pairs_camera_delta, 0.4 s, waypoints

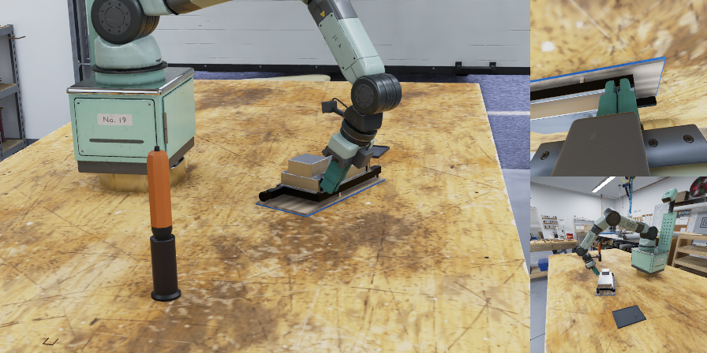R 132 16 1676, -34 76 55, -63 24 -74, 6. Camera 570, -2 -95 -30

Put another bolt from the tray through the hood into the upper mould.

position x=-1 y=+1 z=+2 rotation rx=-0.4 ry=-0.1 rz=+0.3 grip=-2
